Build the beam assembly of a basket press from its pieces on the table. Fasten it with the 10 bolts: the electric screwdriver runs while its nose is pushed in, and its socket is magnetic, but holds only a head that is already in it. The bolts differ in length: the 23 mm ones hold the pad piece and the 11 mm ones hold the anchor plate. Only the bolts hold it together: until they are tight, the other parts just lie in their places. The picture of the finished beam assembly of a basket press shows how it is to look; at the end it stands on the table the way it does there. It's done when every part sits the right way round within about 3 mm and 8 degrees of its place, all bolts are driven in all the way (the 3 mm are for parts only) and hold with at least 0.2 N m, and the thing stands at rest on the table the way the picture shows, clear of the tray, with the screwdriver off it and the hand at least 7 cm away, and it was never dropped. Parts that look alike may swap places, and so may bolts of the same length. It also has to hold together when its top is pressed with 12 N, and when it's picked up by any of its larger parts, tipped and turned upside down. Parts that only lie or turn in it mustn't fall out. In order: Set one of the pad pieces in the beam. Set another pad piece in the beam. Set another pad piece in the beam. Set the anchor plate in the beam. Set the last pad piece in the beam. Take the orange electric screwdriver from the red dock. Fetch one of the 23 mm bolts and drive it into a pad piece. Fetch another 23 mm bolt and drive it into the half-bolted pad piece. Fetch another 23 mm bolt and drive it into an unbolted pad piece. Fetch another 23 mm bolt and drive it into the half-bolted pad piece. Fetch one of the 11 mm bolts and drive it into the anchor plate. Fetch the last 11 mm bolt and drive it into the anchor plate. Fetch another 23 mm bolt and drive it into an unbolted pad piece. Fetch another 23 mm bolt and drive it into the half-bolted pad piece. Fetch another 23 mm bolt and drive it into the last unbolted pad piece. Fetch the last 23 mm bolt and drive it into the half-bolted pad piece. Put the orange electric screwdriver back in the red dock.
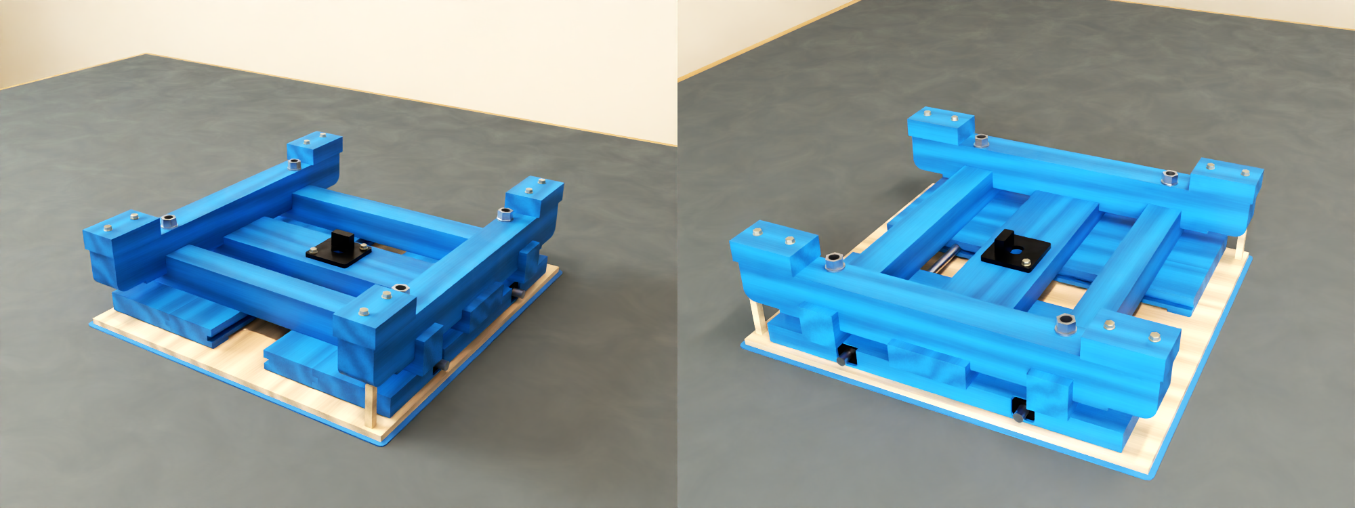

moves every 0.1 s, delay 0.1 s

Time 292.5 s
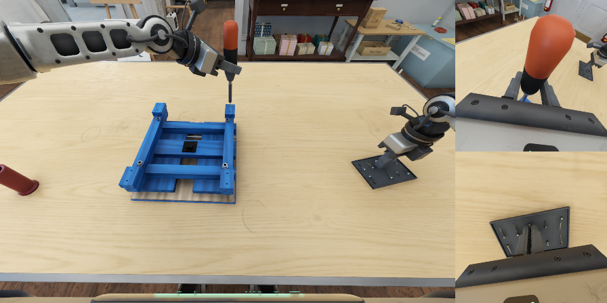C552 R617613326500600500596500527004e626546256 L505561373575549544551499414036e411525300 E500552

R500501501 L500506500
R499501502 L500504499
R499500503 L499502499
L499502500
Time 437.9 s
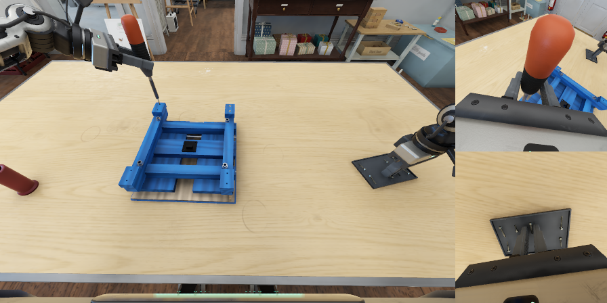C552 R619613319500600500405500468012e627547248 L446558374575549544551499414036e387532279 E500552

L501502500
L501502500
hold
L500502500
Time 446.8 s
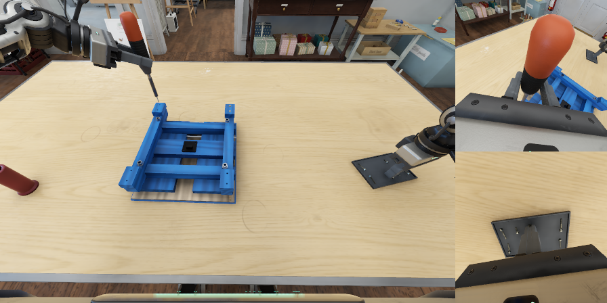C552 R619613317500600500405500468000e628546247 L445557375575550544551499414036e388531280 E500552

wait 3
L500499500
hold
hold
R500500500500500500495
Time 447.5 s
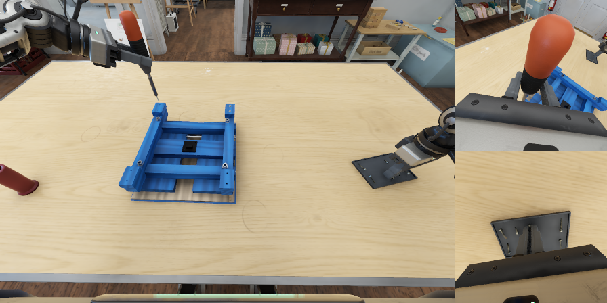C552 R619613317500600500405500468004e628547247 L445557375575549544551499414036e388531281 E500552

hold
hold
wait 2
R500496500
R500492500
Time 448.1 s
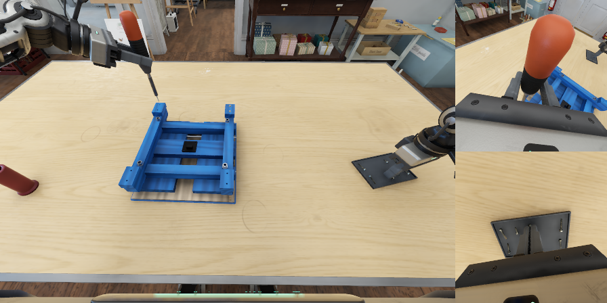C552 R619613317500600500405500468002e628547247 L445557375575549544551499414036e388531281 E500552

R500491500
R500492500
R500495500
R500498500
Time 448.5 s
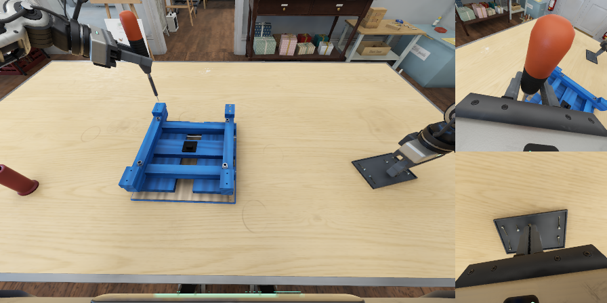C552 R619609317500600500405500468002e628545247 L445557375575549544551499414036e388531281 E500552

hold
hold
hold
hold
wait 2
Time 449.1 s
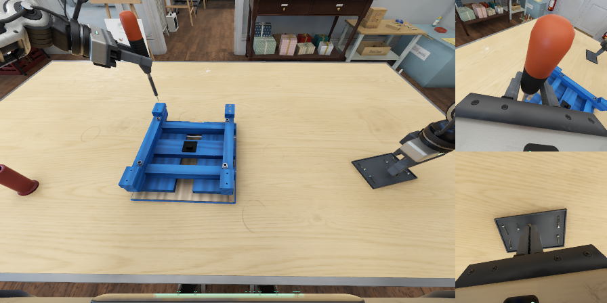C552 R619609317500600500405500468002e628545247 L445557375575549544551499414036e388531281 E500552

hold
hold
hold
hold
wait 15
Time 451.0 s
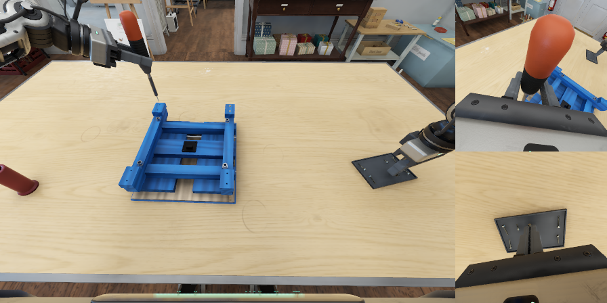C552 R619609317500600500405500468002e628545247 L445557375575549544551499414036e388531281 E500552

hold
hold
hold
hold
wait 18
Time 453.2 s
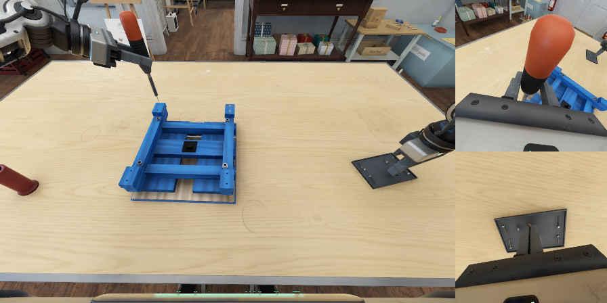C552 R619609317500600500405500468002e628545247 L445557375575549544551499414036e388531281 E500552

hold
hold
hold
hold
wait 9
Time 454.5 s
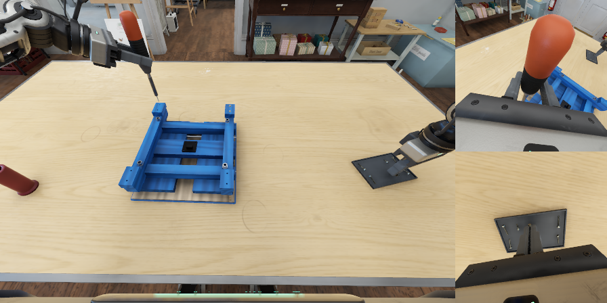C552 R619609317500600500405500468002e628545247 L445557375575549544551499414036e388531281 E500552

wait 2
L501499498
L501500496
L501501495
L500502497
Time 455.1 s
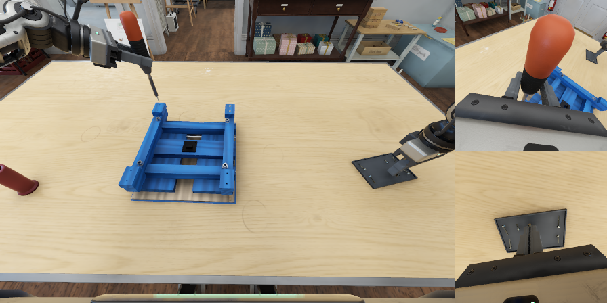C552 R619609317500600500405500468002e628545247 L446557375575549544551499414036e387531280 E500552

L500502499
L500502500
L500501499
L500501499
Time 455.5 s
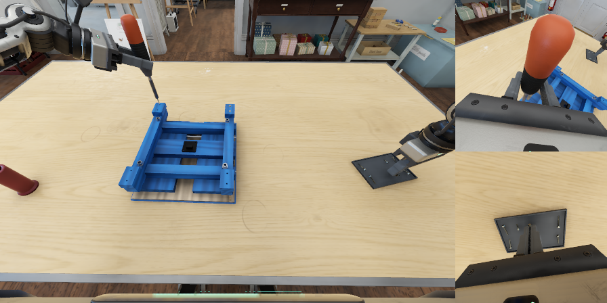C552 R619609317500600500405500468002e628545247 L446558374575549544551499414036e387532279 E500552

L500502500
L500503500
hold
hold
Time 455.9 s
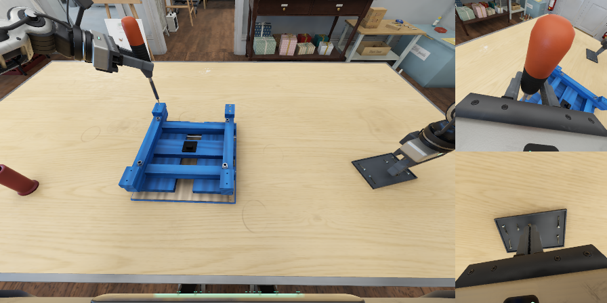C552 R619609317500600500405500468002e628545247 L446559374575549544551500414036e387532280 E500552

hold
hold
hold
L500502500
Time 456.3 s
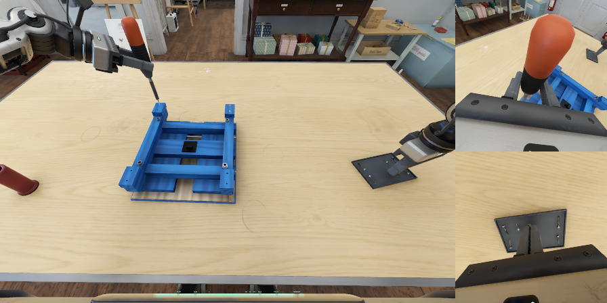C552 R619609318500600500405500468002e628545247 L446559374575549544551500414036e387532280 E500552

hold
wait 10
L500500500
L500498500
L500498500
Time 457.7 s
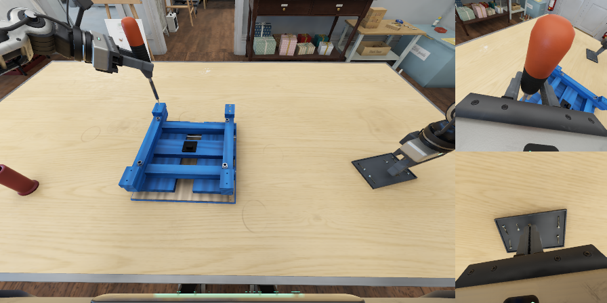C552 R619609318500600500405500468002e628545247 L446559374575549544551500414036e387532279 E500552

L500497500
hold
L500498501
L500500501
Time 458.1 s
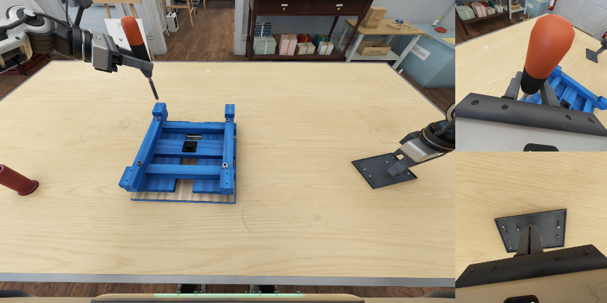C552 R619609317500600500405500468002e628545247 L446559374575550544551499414036e387532279 E500552

L500501500
hold
L500500499
hold
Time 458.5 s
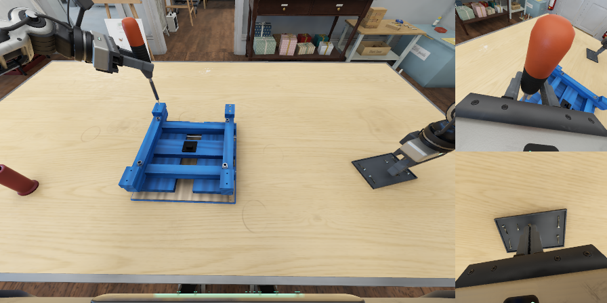C552 R619609317500600500405500468002e628545247 L446559374575549544551499414036e387533280 E500552

hold
L500499500
hold
hold
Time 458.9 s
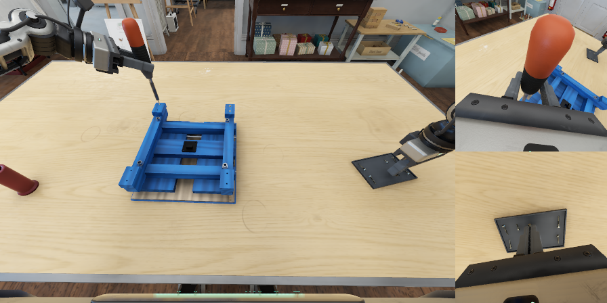C552 R619609317500600500405500468002e628545247 L446560374575549544551499414036e387533279 E500552

hold
hold
hold
hold
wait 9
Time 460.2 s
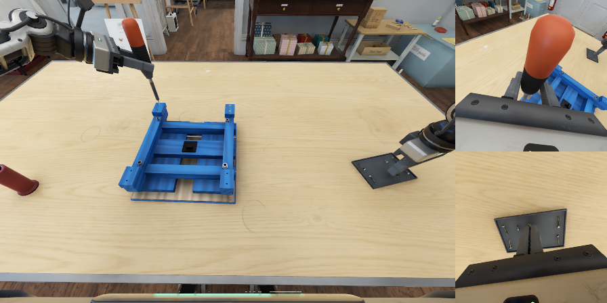C552 R619609317500600500405500468002e628545247 L446560374575549544551499414036e387533280 E500552

hold
hold
hold
hold
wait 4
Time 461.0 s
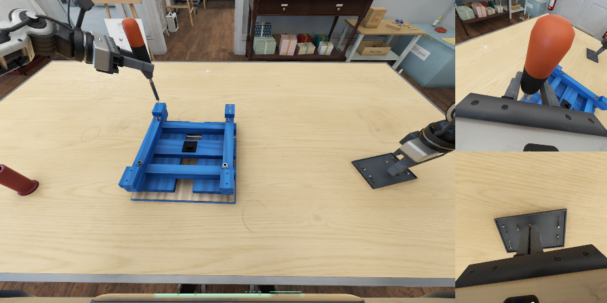C552 R619609317500600500405500468002e628545247 L446560374575549544551499414036e387533279 E500552

hold
hold
hold
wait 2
R499497500500498500500 L500501500
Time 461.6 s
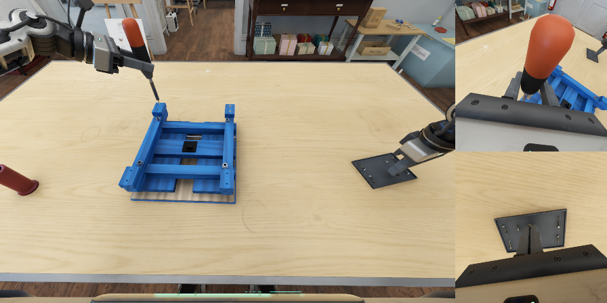C552 R619609317500600500405500468002e628545247 L446560374575549544551499414036e387533279 E500552

R497495501501496501500 L499503500
R493493502501491503500 L499504500
R488492503501486505500 L499504500
R483491506502480507500 L500504500
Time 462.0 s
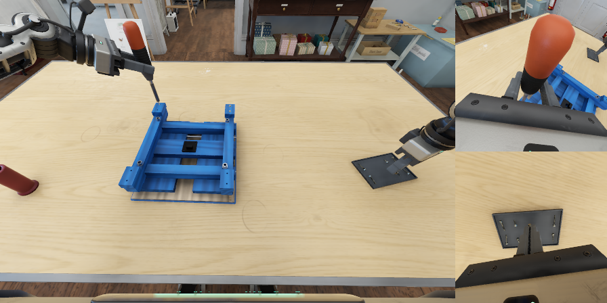C552 R617606318497600501409497458002e628544247 L446561374575549544551499414036e387533280 E500552

R479490507503475509500 L500503500
R476490508504471510500 L500502500
R474491508505469511500 L500502500
R474491509507468511500
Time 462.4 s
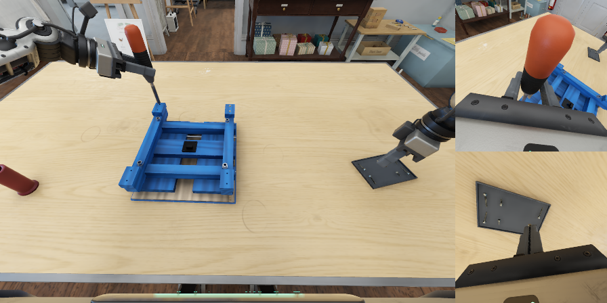C552 R607602321483598501434489425002e627546249 L446563374575549544551499414036e387534280 E500552

R474491510509468511500
R474491509510468510500
R474492508511469510500
R473492508512470511500
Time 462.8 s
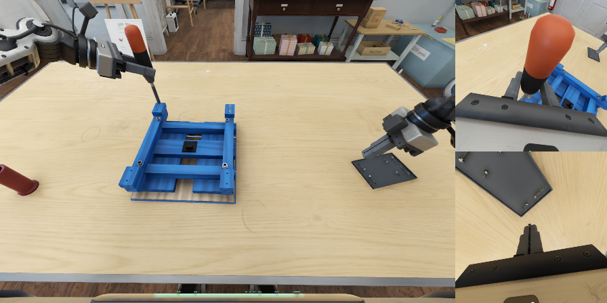C552 R595598325466594502479494402002e625550253 L446563374575549544551499414036e387534280 E500552

R473492509514470511500
R474492509515470511500
R474492509516471511500
R474492509518472511500
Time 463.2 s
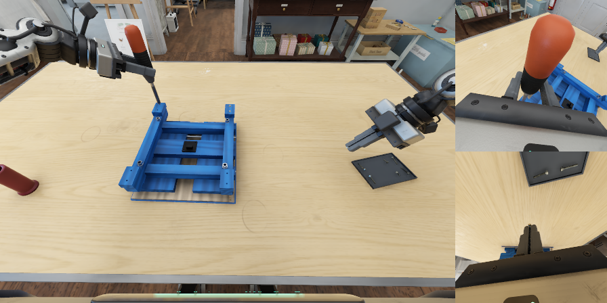C552 R583595329449586501525516404002e622555257 L446563374575549544551499414036e387534280 E500552

R474493509519473511500e489515509
R474493509520474510500
R474493509521475510500
R474493510523476511500
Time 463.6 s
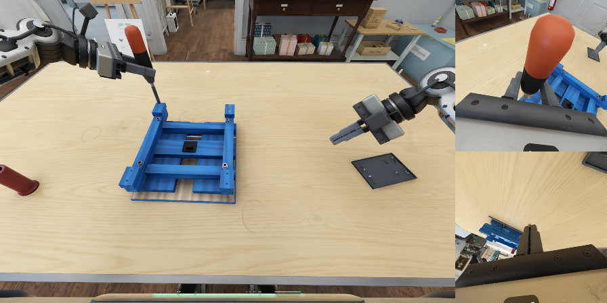C552 R571592333435576501555547431002e617561261 L446563374575549544551499414036e387534280 E500552

R474493509524477511500
R475494508524478511500
R475495508525479511500
R475494509527480510500
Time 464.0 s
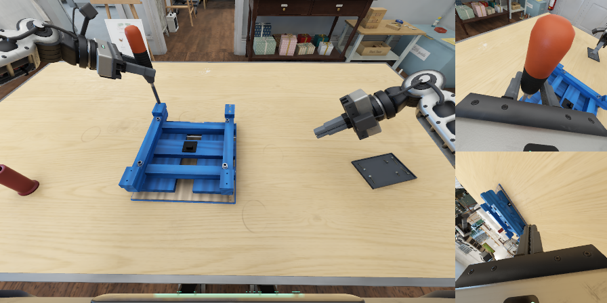C552 R560589337422563501561575475002e612567265 L446563374575549544551499414036e387534280 E500552

R474494509527481510500
R474494509528482511500
R474494509529483511500
R475495508530485510500
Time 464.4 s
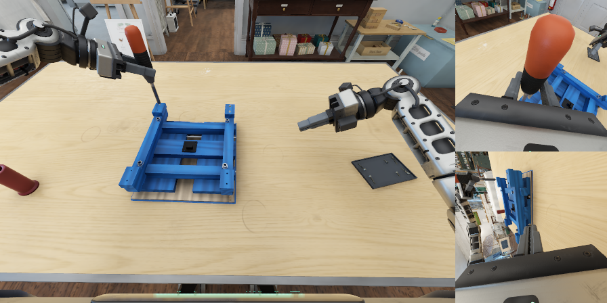C552 R548586340413548501547584526002e605572269 L446563374575549544551499414036e387534280 E500552

R475495508530486510500e479514507
R476496508530488510500
R476496509531489511500
R475496509532490511500
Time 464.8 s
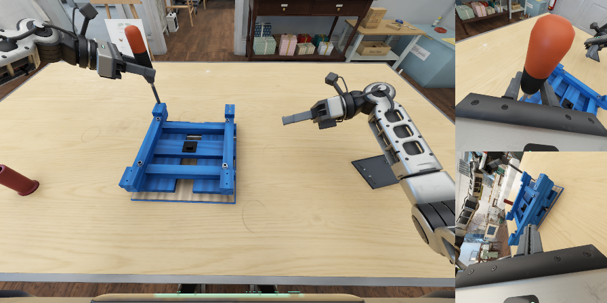C552 R537584344406533501524567570002e596578272 L446563374575549544551499414036e387534280 E500552

R475496510532491510500
R477496509531493510500
R479497507529495509500
R482498506525496508500
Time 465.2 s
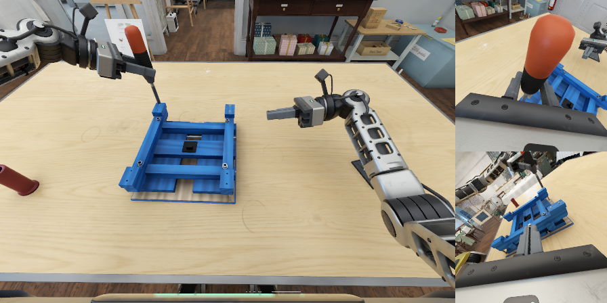C552 R526582348401516501505529596002e587582276 L446563374575549544551499414036e387534280 E500552

R486499506520497507500
R490499505514499504500
R494499503509499502500
R497499501505499501500
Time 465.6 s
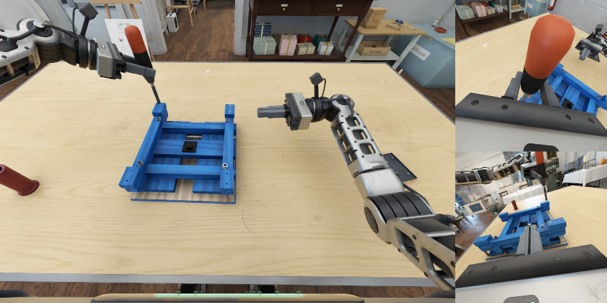C552 R521581350400507500500503600002e580584278 L446563374575549544551499414036e387534280 E500552

hold
hold
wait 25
L500502500
L500503500
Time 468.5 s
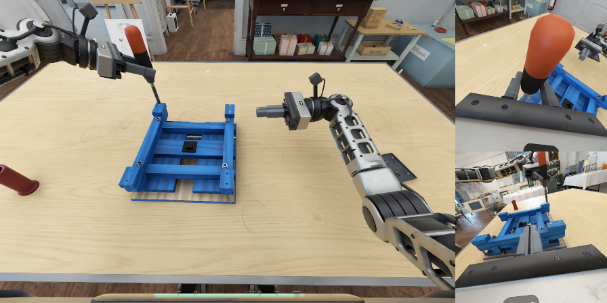C552 R520581350400507500500500600002e579584278 L446563374575549544551499414036e387534280 E500552

L499505500
L499506500
hold
hold
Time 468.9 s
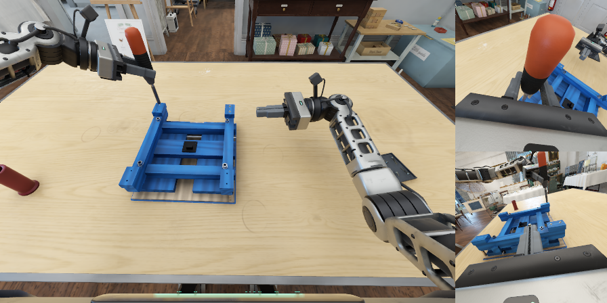C552 R520581350400507500500500600002e579584278 L446564374575549544551499414036e387535280 E500552

hold
hold
L500505501
hold
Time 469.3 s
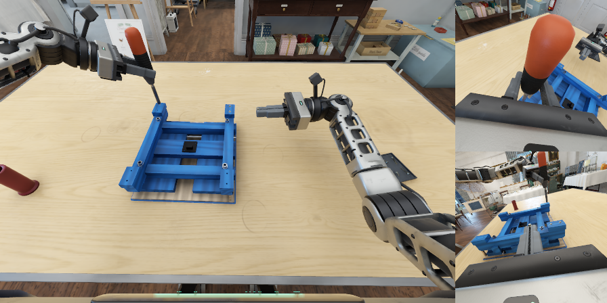C552 R520581350400507500500500600002e579584278 L446564374575549544551499414036e387535280 E500552

hold
hold
hold
hold
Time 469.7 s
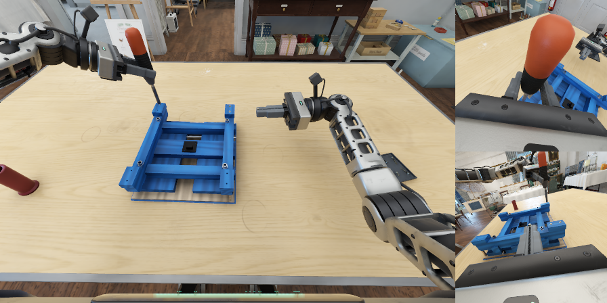C552 R520581350400507500500500600002e579584278 L446564374575549544551499414036e387535280 E500552

hold
hold
hold
hold
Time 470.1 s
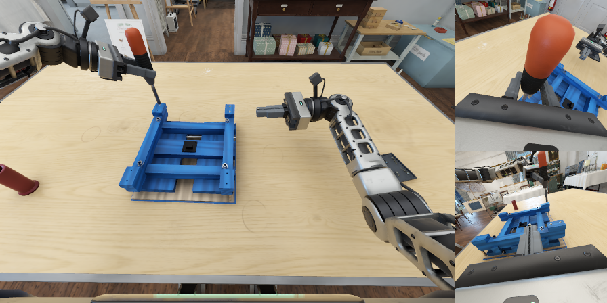C552 R520581350400507500500500600002e579584278 L446564374575549544551499414036e387535280 E500552

L500504500
hold
hold
hold
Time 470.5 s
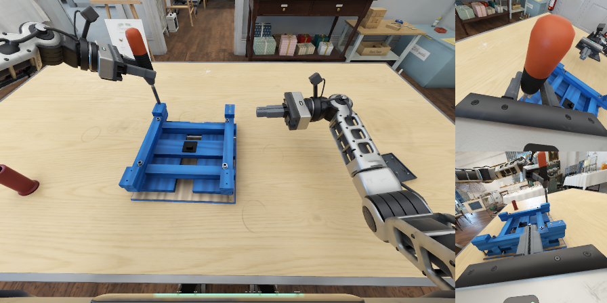C552 R520581350400507500500500600002e579584278 L446564374575549544551499414036e387535280 E500552

L500505500
hold
hold
hold
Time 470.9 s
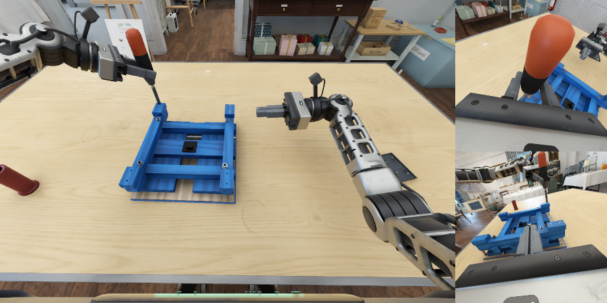C552 R520581350400507500500500600002e579584278 L446565374575549544551499414036e387535280 E500552

hold
hold
hold
hold
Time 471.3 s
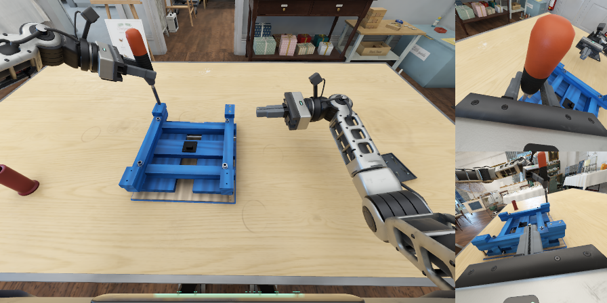C552 R520581350400507500500500600002e579584278 L446565374575549544551499414036e387535280 E500552

L500505500
hold
hold
hold
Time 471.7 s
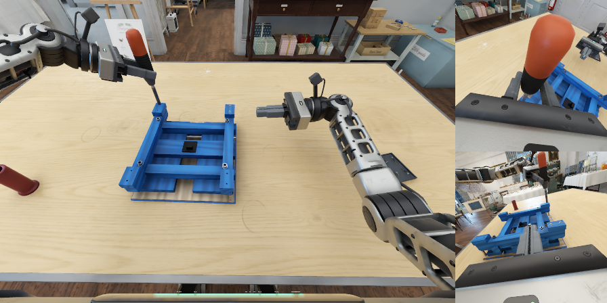C552 R520581350400507500500500600002e579584278 L446565374575549544551500414036e387535280 E500552

hold
hold
hold
hold
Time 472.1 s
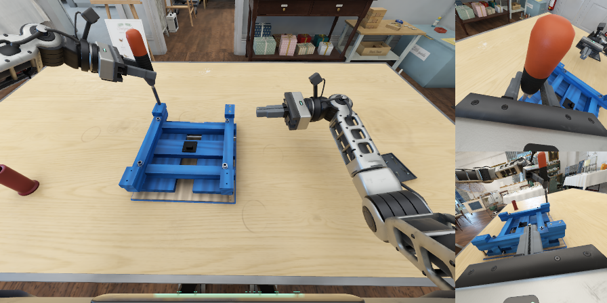C552 R520581350400507500500500600002e579584278 L446565374575549544551500414036e387535280 E500552

hold
hold
L500505500
hold
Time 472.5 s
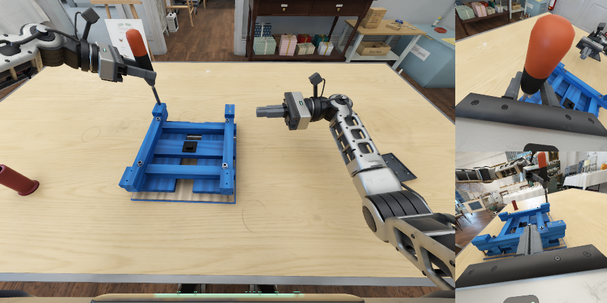C552 R520581350400507500500500600002e579584278 L446565374575549544551500414036e387535280 E500552

hold
hold
hold
hold
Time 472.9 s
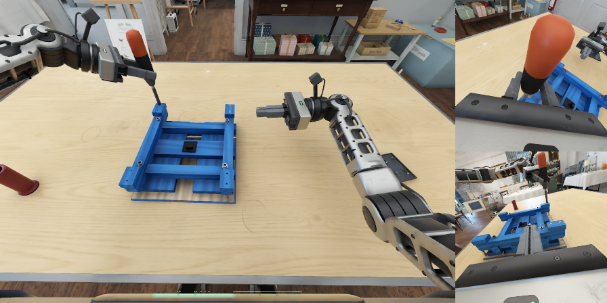C552 R520581350400507500500500600002e579584278 L446565374575549544551500414036e387535280 E500552

L500505500
hold
hold
hold
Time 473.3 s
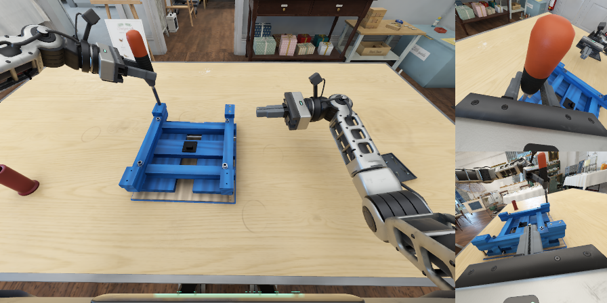C552 R520581350400507500500500600002e579584278 L446565374575549544551500414036e387536280 E500552

hold
hold
hold
hold
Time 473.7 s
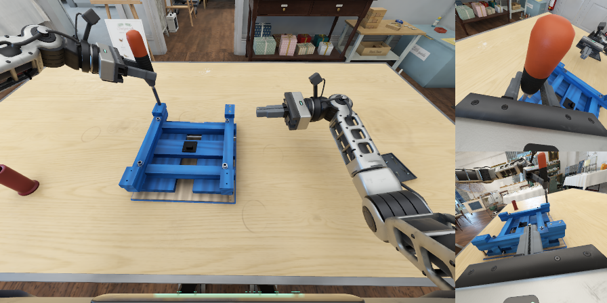C552 R520581350400507500500500600002e579584278 L446566374575549544551500414036e387536280 E500552

L500504500
hold
hold
hold
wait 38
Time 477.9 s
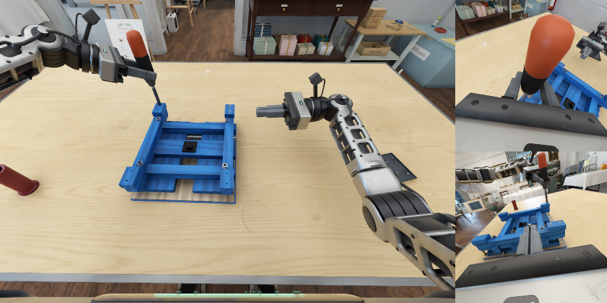C552 R520581350400507500500500600002e579584278 L446566374575549544551500414036e387536280 E500552

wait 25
L500502500
L500499500
L501494500
L502490499
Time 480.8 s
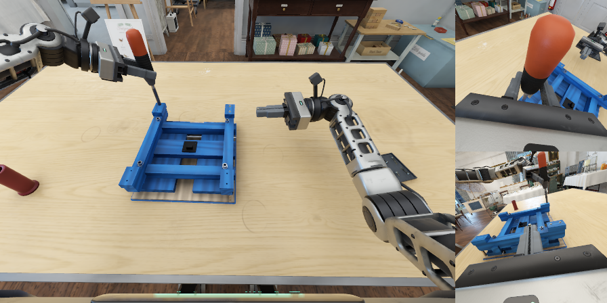C552 R520581350400507500500500600002e579584278 L446565374575549544551500414036e387535280 E500552

L508482497
L516476495
L524479493e501487502
Re497501499 L531482491
